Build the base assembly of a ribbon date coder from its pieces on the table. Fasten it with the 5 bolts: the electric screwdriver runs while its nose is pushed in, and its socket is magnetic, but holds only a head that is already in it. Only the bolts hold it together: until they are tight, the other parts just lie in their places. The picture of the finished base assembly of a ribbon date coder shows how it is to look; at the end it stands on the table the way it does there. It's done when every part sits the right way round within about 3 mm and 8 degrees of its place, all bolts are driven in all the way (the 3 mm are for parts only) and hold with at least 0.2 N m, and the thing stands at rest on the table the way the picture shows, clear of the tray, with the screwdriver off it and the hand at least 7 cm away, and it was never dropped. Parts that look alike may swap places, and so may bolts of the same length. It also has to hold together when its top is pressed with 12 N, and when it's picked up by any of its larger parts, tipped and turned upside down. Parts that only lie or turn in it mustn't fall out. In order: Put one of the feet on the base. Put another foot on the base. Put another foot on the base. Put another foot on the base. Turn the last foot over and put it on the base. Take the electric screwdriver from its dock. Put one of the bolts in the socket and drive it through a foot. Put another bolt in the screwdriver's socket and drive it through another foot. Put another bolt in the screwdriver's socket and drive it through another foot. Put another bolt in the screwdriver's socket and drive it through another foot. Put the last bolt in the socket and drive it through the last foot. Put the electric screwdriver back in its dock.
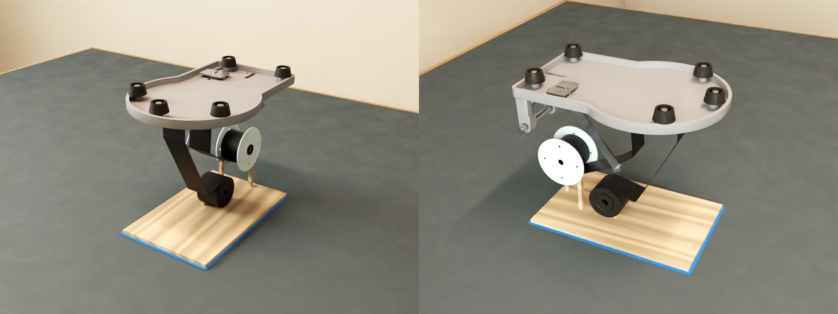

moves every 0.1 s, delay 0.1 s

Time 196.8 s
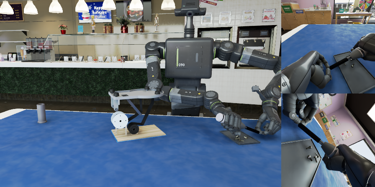C511 R592588466487580442551455427000t536565602i520535572m506534571r491529567l479528567e520556554 L627593481447584487478501597000t517461606i519449608m507454562r490457556l478458551e700526565

R504499503
R504499503m499508484
R504499503
R504499503
R504499503r498515487 L495496501499500501500
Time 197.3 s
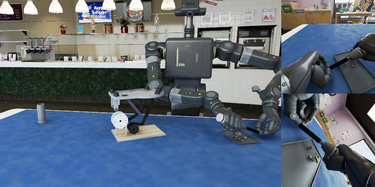C511 R593588466487580442551455427000t536565602i520535572m505534572r491529567l479528567e520557554 L627594481447584487478501597000t517461606i519448608m507454562r490457556l478458551e700526565

R505499503
hold
hold
R504499503l498512479
Rm500508483
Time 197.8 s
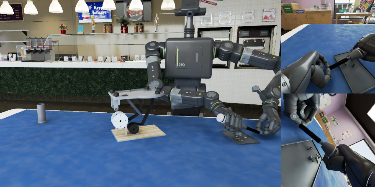C511 R593588466487580442551455427000t536565602i520535572m505534572r491529567l479528567e521557554 L627594481447583487477501597000t517461606i519448608m507454562r490457556l478458551e700526566

hold
hold
hold
hold
hold
